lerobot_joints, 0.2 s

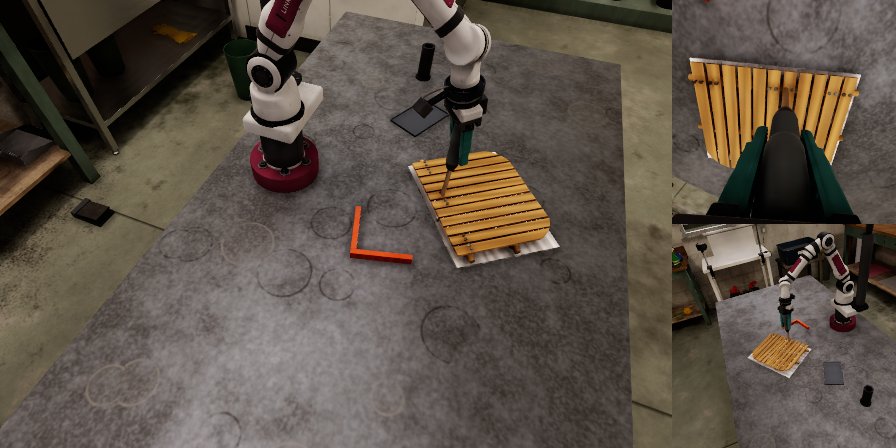R joints -1 20 110 -4 48 -53, 401 34 166, 16 11 -98, -58 82 0, 34. Camera 403 -648 745, -23 56 -79, 93 38 0
{"j1.pos": -1.4, "j2.pos": 19.8, "j3.pos": 110.4, "j4.pos": -3.8, "j5.pos": 47.7, "j6.pos": -52.7, "grip.pos": 43}

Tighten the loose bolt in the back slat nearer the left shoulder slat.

{"j1.pos": -1.5, "j2.pos": 20.1, "j3.pos": 110.5, "j4.pos": -3.7, "j5.pos": 47.2, "j6.pos": -52.4, "grip.pos": 31}
